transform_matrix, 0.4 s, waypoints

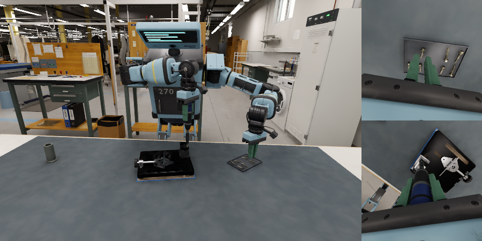R 505 100 994, 0 0 -100, 86 -51 0, 31. L 474 412 801, 0 0 -100, 56 -83 0, 13. Base. Camera 1337 122 1271, -94 -6 -33, -7 100 1
right matrix: 0.506 0.863 0.001 0.505 0.863 -0.506 0.000 0.100 0.001 0.000 -1.000 0.994; gripper: 0.031
left matrix: 0.830 0.557 0.004 0.474 0.557 -0.830 0.001 0.412 0.004 0.001 -1.000 0.801; gripper: 0.013
base: 0.000 0.000 0.000

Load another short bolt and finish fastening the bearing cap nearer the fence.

right matrix: 0.505 0.863 -0.001 0.505 0.863 -0.505 0.000 0.100 -0.001 0.000 -1.000 0.991; gripper: 0.000
left matrix: 0.830 0.557 0.004 0.474 0.557 -0.830 0.002 0.412 0.004 0.001 -1.000 0.801
